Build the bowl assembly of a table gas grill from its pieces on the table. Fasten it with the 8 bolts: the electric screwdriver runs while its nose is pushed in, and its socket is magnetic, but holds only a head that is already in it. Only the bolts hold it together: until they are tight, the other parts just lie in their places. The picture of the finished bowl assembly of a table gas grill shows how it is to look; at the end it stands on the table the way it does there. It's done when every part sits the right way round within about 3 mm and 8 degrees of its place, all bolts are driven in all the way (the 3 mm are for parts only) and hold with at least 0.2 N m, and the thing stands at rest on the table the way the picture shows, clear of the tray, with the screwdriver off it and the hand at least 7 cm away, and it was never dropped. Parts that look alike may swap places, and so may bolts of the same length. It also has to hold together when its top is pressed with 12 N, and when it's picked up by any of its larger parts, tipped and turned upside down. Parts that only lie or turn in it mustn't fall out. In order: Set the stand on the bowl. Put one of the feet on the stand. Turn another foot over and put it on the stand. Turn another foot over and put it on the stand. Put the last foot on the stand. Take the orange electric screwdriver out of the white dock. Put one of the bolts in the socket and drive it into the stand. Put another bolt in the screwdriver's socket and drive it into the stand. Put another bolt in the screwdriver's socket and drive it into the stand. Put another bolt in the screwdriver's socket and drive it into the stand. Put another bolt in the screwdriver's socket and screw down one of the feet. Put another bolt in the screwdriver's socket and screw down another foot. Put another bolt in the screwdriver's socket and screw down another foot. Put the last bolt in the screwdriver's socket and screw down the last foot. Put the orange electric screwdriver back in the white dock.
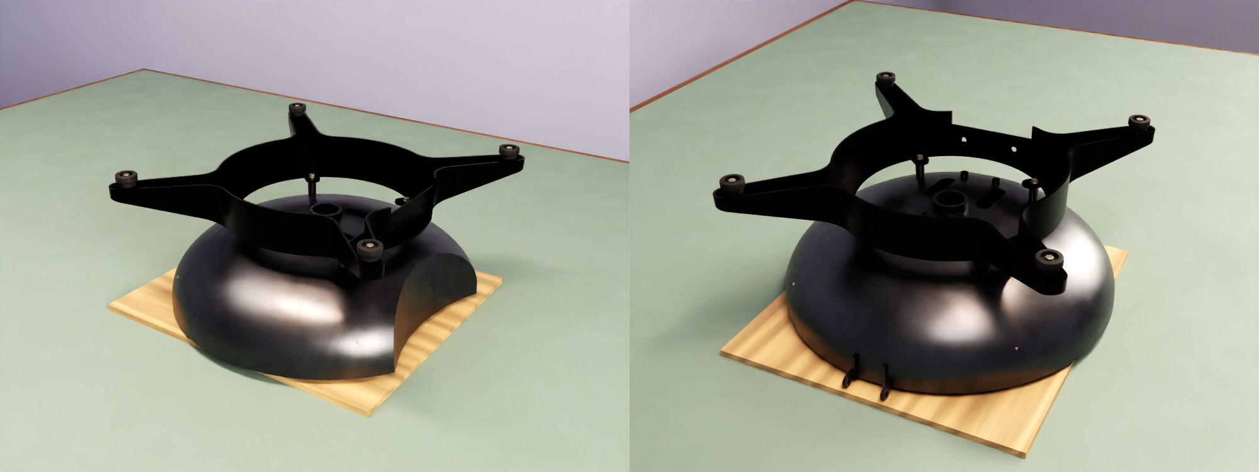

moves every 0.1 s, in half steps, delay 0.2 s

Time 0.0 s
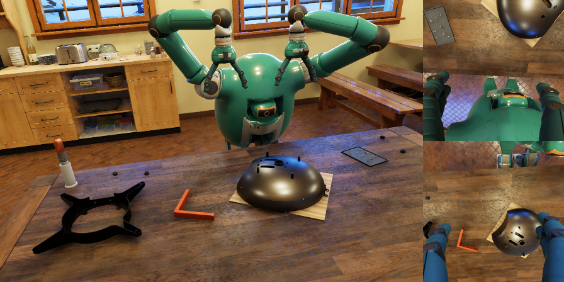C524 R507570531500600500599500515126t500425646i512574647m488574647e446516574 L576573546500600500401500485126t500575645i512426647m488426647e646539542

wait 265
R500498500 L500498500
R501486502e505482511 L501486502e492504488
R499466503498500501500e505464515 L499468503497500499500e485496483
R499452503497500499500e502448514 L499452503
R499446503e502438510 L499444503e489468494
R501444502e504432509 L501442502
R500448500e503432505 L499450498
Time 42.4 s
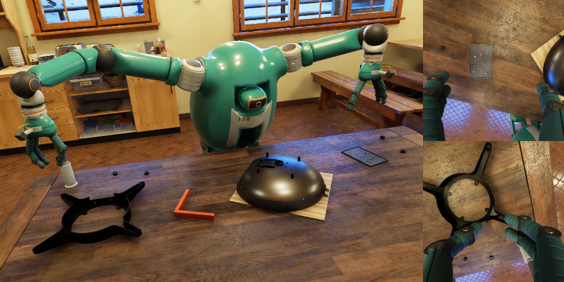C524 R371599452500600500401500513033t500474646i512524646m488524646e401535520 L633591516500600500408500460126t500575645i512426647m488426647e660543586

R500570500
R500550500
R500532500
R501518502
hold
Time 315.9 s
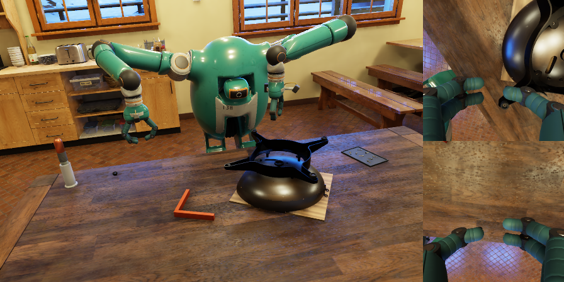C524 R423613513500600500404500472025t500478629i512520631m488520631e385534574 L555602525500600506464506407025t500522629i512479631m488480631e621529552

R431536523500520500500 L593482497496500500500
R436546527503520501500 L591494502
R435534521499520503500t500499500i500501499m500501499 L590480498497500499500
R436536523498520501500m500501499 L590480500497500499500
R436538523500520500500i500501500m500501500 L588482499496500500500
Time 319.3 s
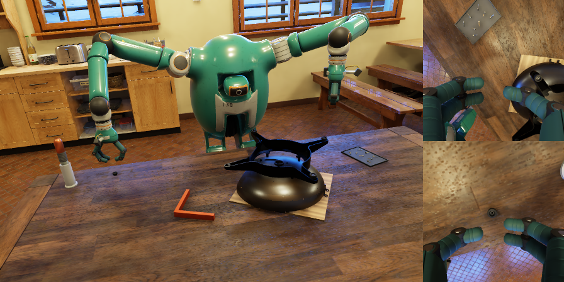C524 R387638525499600500401499511027t500477629i512522631m488521631e385529579 L606592524500600501464500407025t500522629i512479631m488480631e647529586

R502542495
R502534499499500503500
R501522502
R500512500
R500506500
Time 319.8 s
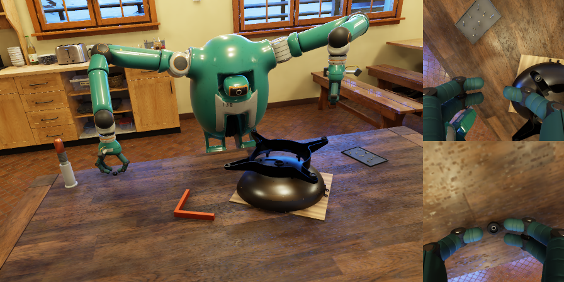C524 R388650523496600501401496511027t500477629i512522631m488521631e383539575 L606592524500600501464500407025t500522629i512479631m488480631e647529586

R500502500
hold
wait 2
R500500500
R500504500
hold
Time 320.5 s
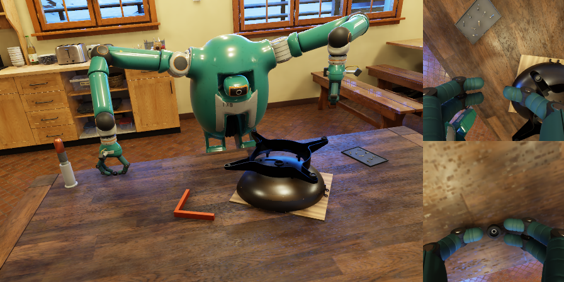C524 R388652523495600500401495511027t500477629i512522631m488521631e382540575 L606592524500600501464500407025t500522629i512479631m488480631e647529586

R500504500
R500504500
R500506500
hold
R500500500
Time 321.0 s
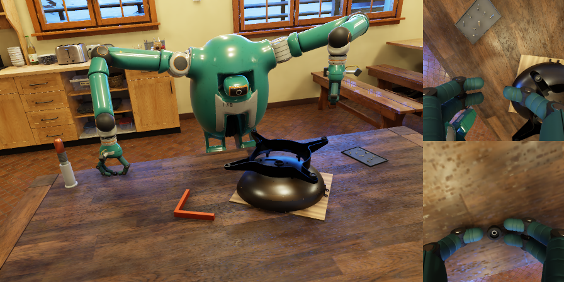C524 R388653523496600500401496511027t500478629i512522631m488521631e382541575 L606592524500600501464500407025t500522629i512479631m488480631e647529586

Rt500499501
hold
Rt500499501
hold
Rt500499501
Rt500500501i500499500m500499500
R498502501t500501500
R499502503t500503499i500497499m500498499
Rt500503499m500497499
Rt500503499i500497499
Rt500503499
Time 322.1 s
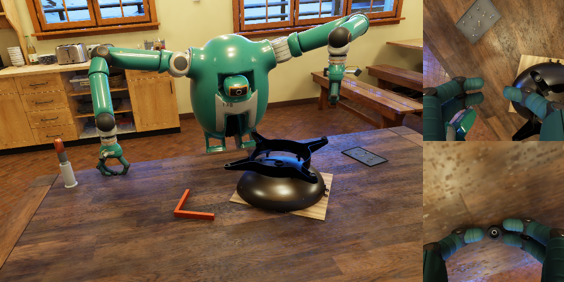C524 R388653524496600500401496511024t500479629i512520630m488520630e382541575 L606592524500600501464500407025t500522629i512479631m488480631e647529586

Ri500498500m500498500
Rt500502500
Ri500498499m500498499
Rt500502500i500498499m500498499
Ri500498500m500498500
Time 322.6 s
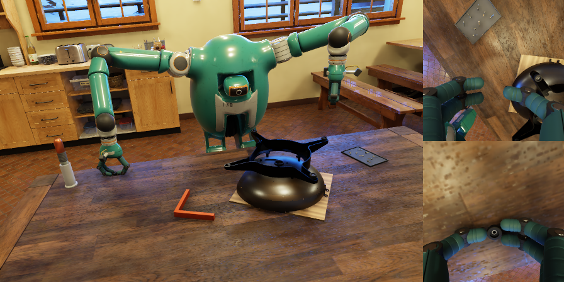C524 R388653524495600500401495511017t500483628i512517630m488517630e382541575 L606592524500600501464500407025t500522629i512479631m488480631e647529586

hold
Rt500502500i500498500m500498500
hold
Ri500498500m500498500
Rt500502500i500498500
Rt500502499m500498500
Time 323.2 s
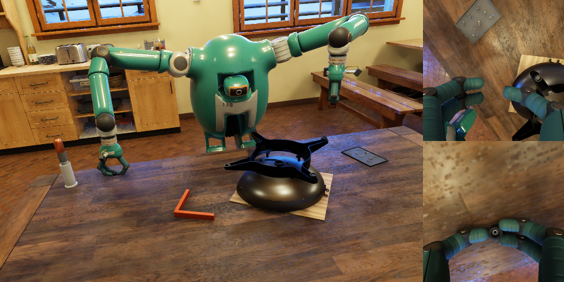C524 R388653524495600500401495511013t500485628i512515630m488515629e382541575 L606592524500600501464500407025t500522629i512479631m488480631e647529586

Rt500503499i500498499
Ri500497499
Rm500498499
hold
Rm500497499
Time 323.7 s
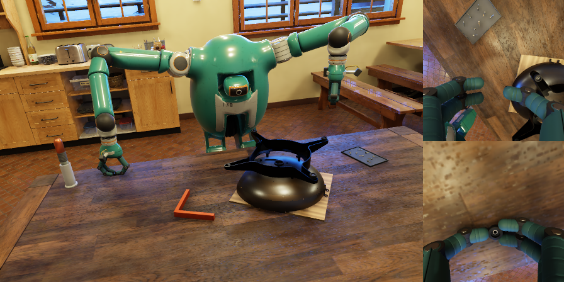C524 R388653524495600500401495511012t500485628i512514630m488514630e382541575 L606592524500600501464500407025t500522629i512479631m488480631e647529586

hold
hold
Rt500503499
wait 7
R500498500
R500482500
R509466496500498500500
R534458487500496500500
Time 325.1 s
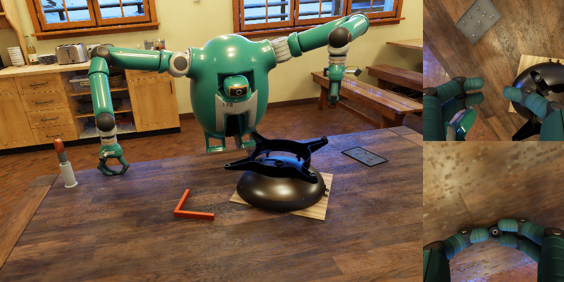C524 R388652524496600501401495511011t500485629i512514630m488514630e382541575 L606592524500600501464500407025t500522629i512479631m488480631e647529586

R557458476502492499500
R574462466502490499500
R581466460501490497500
R578466460501490497500
R576464460500490500500
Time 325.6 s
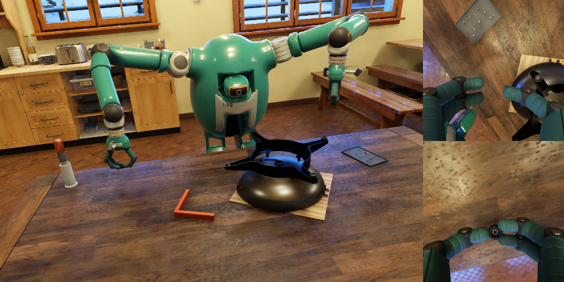C524 R401642518496600501400496505011t500485629i512514630m488514630e383538575 L606592524500600501464500407025t500522629i512479631m488480631e647529586

R577466458500490500500
R580468459501490497500
R578466460501490497500
R577464462500490500500
R579464461500490500500
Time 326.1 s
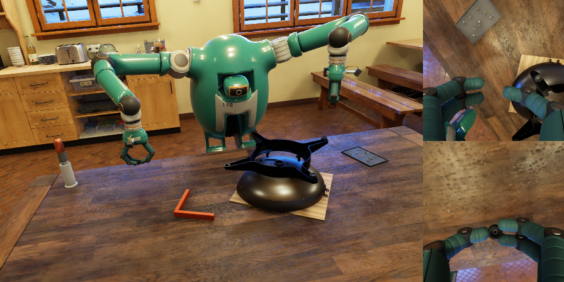C524 R422632507497600501400497495011t500485629i512514630m488514630e384547566 L606592524500600501464501407025t500522629i512479631m488480631e647529586

R583464460499490498500
R582466458499490498500e539530436
R578468460502490499500
R578468460502488499500i500498500
R579466457499488498500
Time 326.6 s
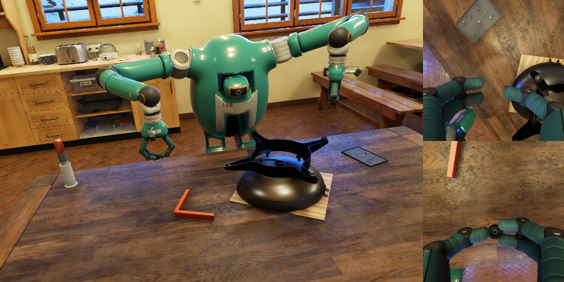C524 R443623496498600500401498486011t500485629i512514630m488514630e392558551 L606592524500600501464501407025t500522629i512479631m488480631e647530586

R579470457499490498500t500503498
R580470459500490500500i500497499m500498500
R580470459500490500500
R578470460499490498500
R578474460499490498500
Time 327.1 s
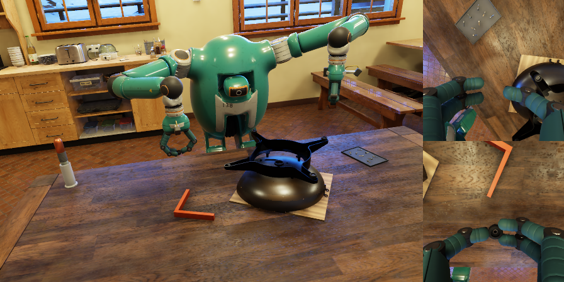C524 R465614485498600501403499475011t500486628i512514631m488514630e407563534 L606592524500600501464501407025t500522629i512479631m488480631e647530586

R579476457497490499500e579488457
R581478456498490501500
R584480457499490498500
R585486461499490498500m500497498
R584486461499490498500t500502499
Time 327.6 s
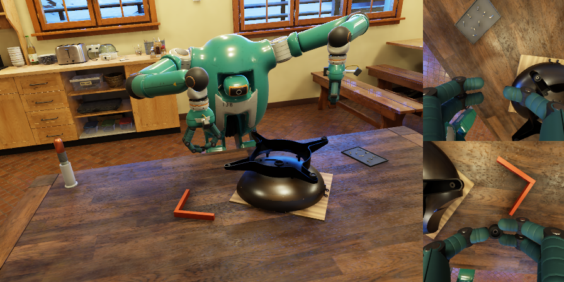C524 R487607473499600500406499467011t500486628i512514631m488514631e429561522 L606592524500600500464500407025t500522629i512479631m488480631e647529586

R569496468498492501500
R551508477498494501500m500498499
R526516486
R508518494499498498500
R500512500i500497498
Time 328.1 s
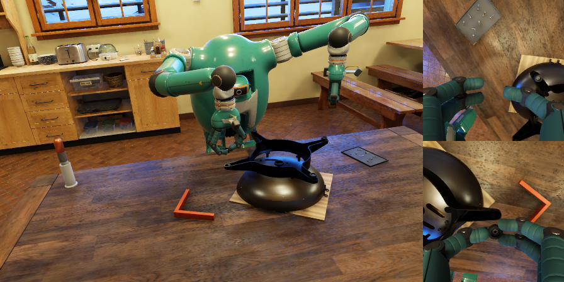C524 R505607465499600501409500460011t500486628i512514631m488513630e451560516 L606592524500600501464501407025t500522629i512479631m488480631e647529586

hold
hold
hold
hold
hold
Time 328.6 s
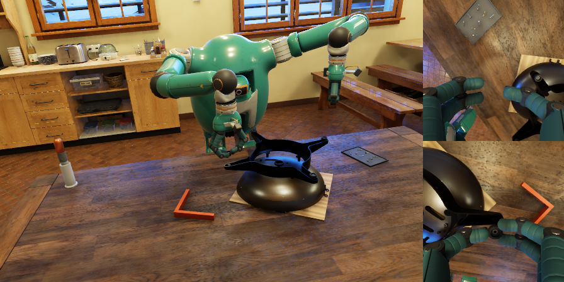C524 R505609465500600500409500459011t500486628i512514630m488513630e452561516 L606592524500600501464500407025t500522629i512479631m488480631e647529586

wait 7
R500504500
R500510500
R500518500
R501524497
R501526497
R500522500
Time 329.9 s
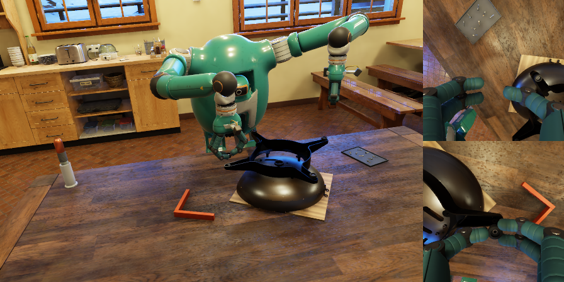C524 R505611465500600500409500459011t500486628i512514630m488513630e452562516 L606592524500600501464500407025t500522629i512479631m488480631e647529586

R500518500
R500512500
R500506500
hold
hold
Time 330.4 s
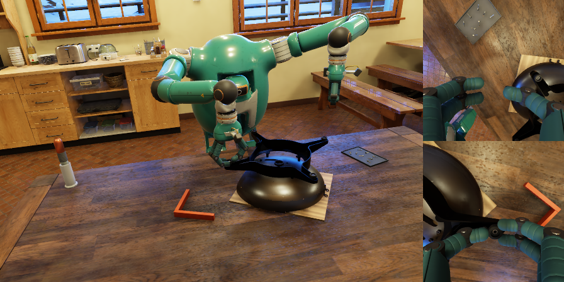C524 R505616464500600500409500459011t500486628i512514630m488513630e452565516 L606592524500600501464500407025t500522629i512479631m488480631e647529586

R500500500
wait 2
R499502503
hold
R499502503
R500502500
R500502500
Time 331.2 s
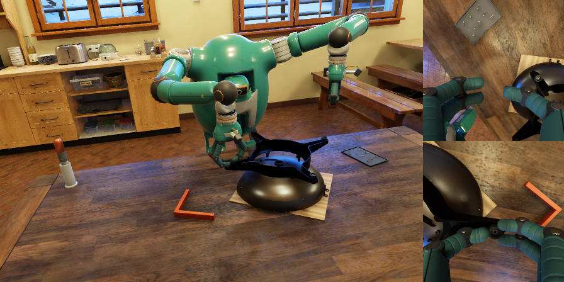C524 R505617465500600500409500459011t500486628i512514630m488513630e452565516 L606592524500600501464500407025t500522629i512479631m488480631e647529586

Ri500498499
Rt500501500i500499500m500499500
Rt500499500i500501500m500501500
Rt500498500i500502500m500502500
Rt500497500i500503500m500503500
hold
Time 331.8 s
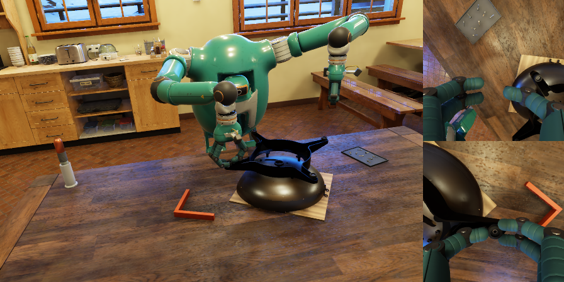C524 R505617465500600500409500459012t500485629i512514630m488514630e451566516 L606592524500600501464500407025t500522629i512479631m488480631e647529586

hold
Rm500501500
Rm500501500
Rt500499501
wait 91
Rt500497500i500503500m500503500
hold
Rt500498500
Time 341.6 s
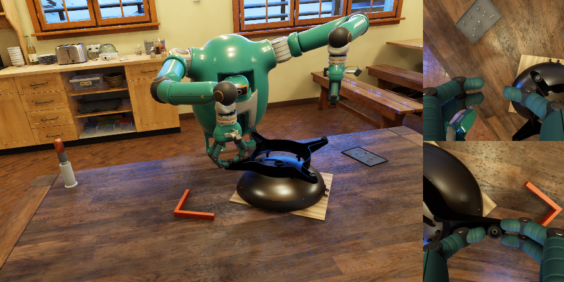C524 R505617465500600500409500459019t500481629i512517631m488517630e451565516 L606592524500600501464500407025t500522629i512479631m488480631e647529586

hold
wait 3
R500486500
R498468501t500498500i500503500m500502500
R481454507500506500500e478472499
R459452512500514500500t500497500m500503500
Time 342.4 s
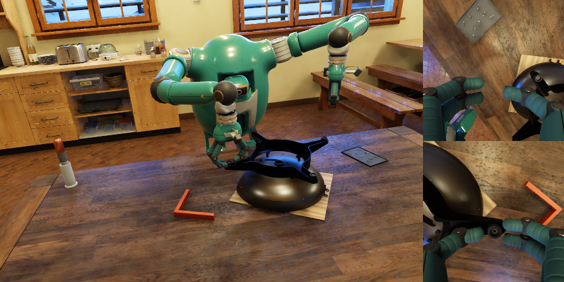C524 R505616465500600500409500459024t500479629i512520631m488520630e452565516 L606592524500600501464501407025t500522629i512479631m488480631e647529586

R438464518500520500500t500496500i500504500m500504500
R422480523500522500500t500497500i500502500m500503500
R416488523502524499500t500495500i500505500m500505500
R417488521502524499500t500498500i500502500m500502500
R419490520501524502500t500494500i500507500m500506500
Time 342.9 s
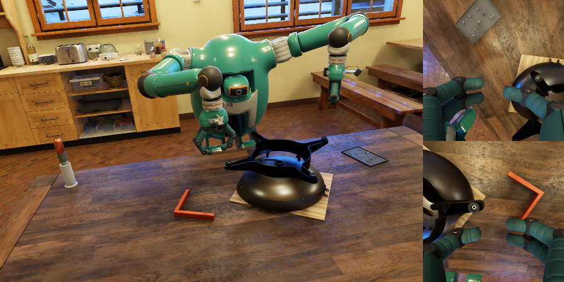C524 R493606469500600500404500472033t500474629i512524631m488524631e438561518 L606592524500600501464500407025t500522629i512479631m488480631e647529586

R419492520501522502500t500498500i500502500m500502500
R418492522500524500500t500493504i500507504m500507504
R416492523502524499500t500498501i500501500m500502500e432484538
R416490523502524499500t500495505i500507507m500508507
R416492523501524502500i500505504m500505504
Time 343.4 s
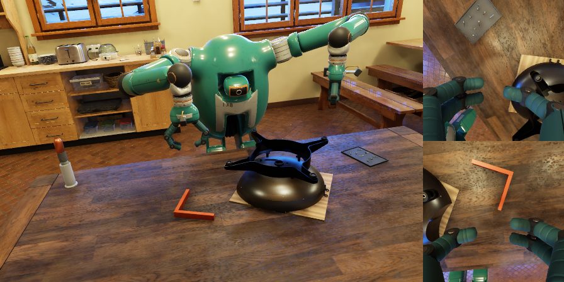C524 R470603474500600500400500494045t500469630i512530632m488530632e419560526 L606592524500600501464500407025t500522629i512479631m488480631e647529586

R417492525500524500500t500492509i500506508m500505508
R418494527502522499500t500496505i500502502m500501502
R417492525500522500500t500493509i500503507m500503507
R416492523501524502500t500499502i500501501m500502501
R416492523501524502500t500495504i500508506m500508506
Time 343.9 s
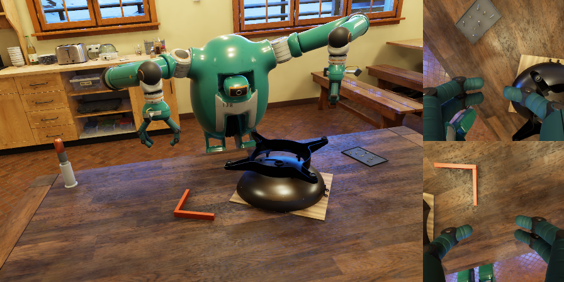C524 R448601481500600500401500516061t500460639i512538640m488538640e402555539 L606592524500600501464500407025t500522629i512479631m488480631e647530586

R415492521500524500500t500499500i500502502m500502502
R416492523500524500500t500492503i500509504m500509504
R416492523500524500500t500493502
R418492522500524500500t500492501i500508501m500508501
R418494522502524499500t500498500i500502500m500502500
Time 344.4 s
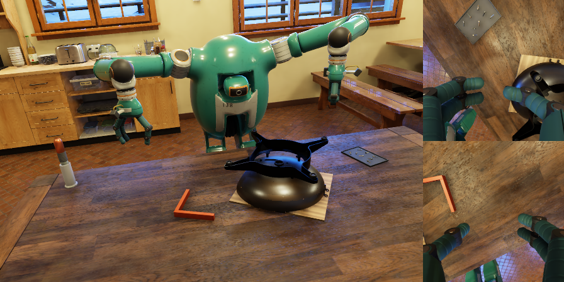C524 R425599487500600500407500538074t500454644i512545645m488545645e391549553 L606592524500600501464500407025t500522629i512479631m488480631e647530586

R414494524500524500500t500494500i500506500m500506500
R412492525500522500500t500498500i500502500m500502500
R412490525501522502500t500493500i500507500m500507500
R416492523501524502500t500498500i500502500m500502500
R415492521500524500500t500492500i500508500m500508500
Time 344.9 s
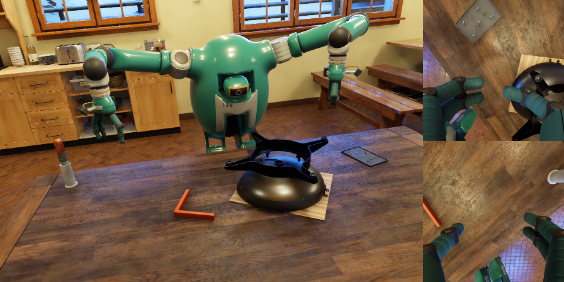C524 R402597494501600500418500557092t500445646i512554647m488554647e385540567 L606592524500600501464500407025t500522629i512479631m488480631e647530586

R416490523500524500500t500498500i500502500m500502500
R417488525500524500500t500492500i500508500m500508500
R415490526500524500500t500498500i500502500m500502500
R416492523500524500500t500492500i500508500m500508500
R415494521501524502500t500498500i500502500m500502500
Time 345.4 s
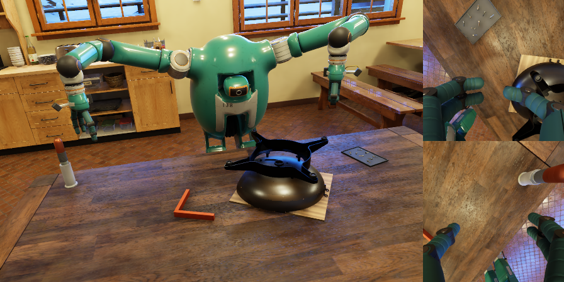C524 R379594500501600500433500574105t500438646i512560647m488560647e385533574 L606592524500600501464500407025t500522629i512479631m488480631e647530586

R415494521501524502500t500493500i500508500m500508500
R417496525501522502500t500498500i500502500m500502500
R429496522500520500500t500494500i500506500m500506500
R444496517500516500500t500497500i500502500m500502500
R461496511501512502500t500496500i500504500m500504500
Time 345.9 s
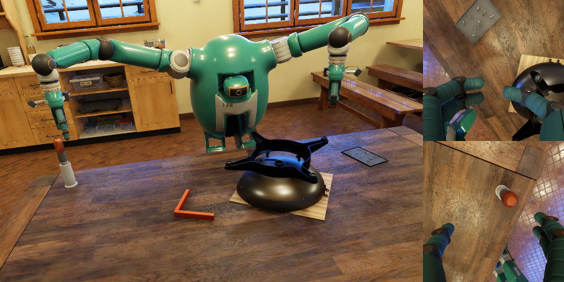C524 R356592506500600500451500587123t500430646i512570647m488570647e385533575 L606592524500600501464500407025t500522629i512479631m488480631e647530586

R475496507
R490498502500504500500
R497500499500502500500
hold
hold
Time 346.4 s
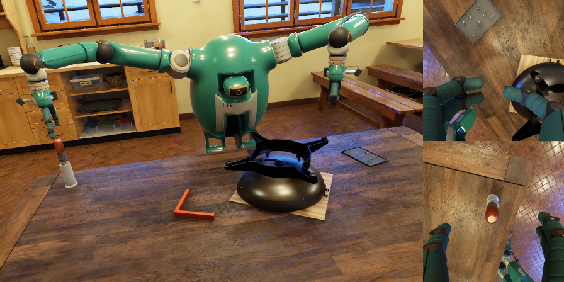C524 R346592509501600500459500591126t500425646i512574647m488574647e384535573 L606592524500600501464500407025t500522629i512479631m488480631e647530586

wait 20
Rt500503500i500497500m500497500
R503506501t500506502i500495502m500495502
R504514500t500515504i500488503m500488503
R504526498t500525505i500481504m500481504
R503536497t500531504i500476504m500476504
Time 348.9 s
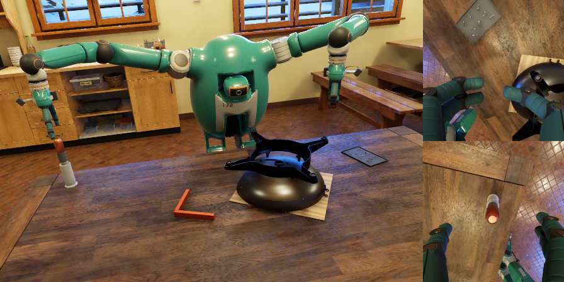C524 R347592509500600500460500591126t500428647i512572648m488572647e384535573 L606592524500600501464500407025t500522629i512479631m488480631e647530586

R502542499t500524501i500481502m500481502
R500544500t500519498i500485500m500485500
R500544500t500509496i500491498m500491498
R502544499t500511495i500490497m500490497
R502546499t500479496i500503496m500503496
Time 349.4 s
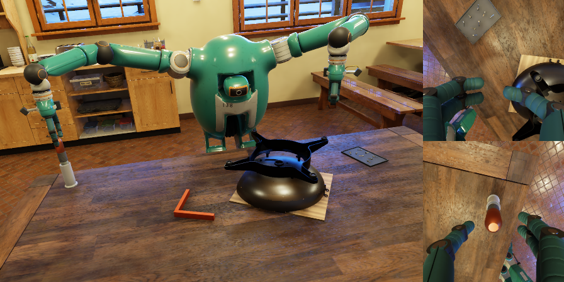C524 R347601509500600500460500591064t500463651i512544652m488544652e384537573 L606592524500600501464500407025t500522629i512479631m488480631e647530586

R500548500t500497498i500493497m500493497
R501548502t500496498i500499498m500498498
R500546500t500500499i500499499m500499499
R500540500t500500499i500502499
R500534500t500501499i500500499m500501499
